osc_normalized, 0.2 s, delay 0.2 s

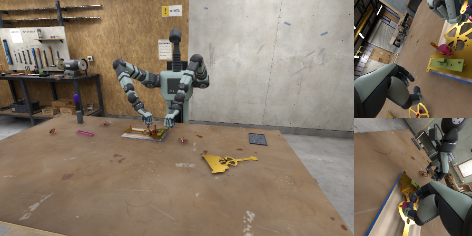R 485 -174 53, 5 3 -100, 44 89 5, 0, tips 15 31 90, 16 46 92, 5 37 56, -8 35 50. L 585 -23 71, 21 6 -98, -80 59 -13, 8, tips 15 -25 91, 15 -54 92, 5 -36 62, -8 -34 55. Base. Camera 1648 56 526, -94 -3 -34, -3 100 0

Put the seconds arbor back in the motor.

[0.023, 0.020, 0.014, 0.000, 0.000, 0.000, 1.00, 0.000, 0.000, 0.000, 0.000, 0.000, 0.000, 0.000, 0.000, 0.000, 0.000, 0.000, 0.000, 0.000, 0.000, 0.000, 0.000, 0.000, 0.000, 0.79, 0.000, 0.000, 0.000, 0.000, 0.000, 0.000, 0.000, 0.000, 0.000, 0.000, 0.000, 0.000, 0.000, 0.000, 0.000]
